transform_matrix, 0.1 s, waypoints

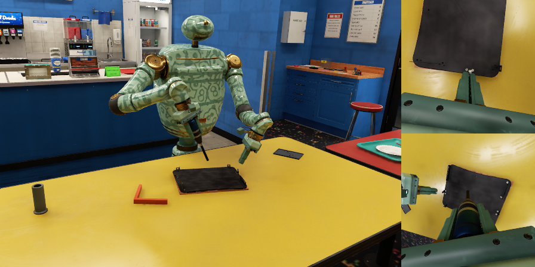R 475 -226 242, 15 37 -92, 17 -92 -35, 36. L 498 14 83, -18 -35 -92, -91 41 2, 2. Base. Camera 1611 -907 661, -81 50 -30, 52 85 3
right matrix: 0.974 0.174 0.149 0.475 0.108 -0.922 0.371 -0.226 0.202 -0.345 -0.917 0.242; gripper: 0.036
left matrix: -0.372 -0.911 -0.181 0.498 -0.839 0.413 -0.355 0.014 0.398 0.020 -0.917 0.083; gripper: 0.002
base: 0.000 0.000 0.000

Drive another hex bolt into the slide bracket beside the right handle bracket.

right matrix: 0.975 0.145 0.169 0.469 0.062 -0.907 0.416 -0.178 0.213 -0.395 -0.894 0.241; gripper: 0.000
left matrix: -0.371 -0.911 -0.181 0.497 -0.839 0.412 -0.355 0.015 0.398 0.020 -0.917 0.083; gripper: 0.000
base: 0.000 0.001 0.000
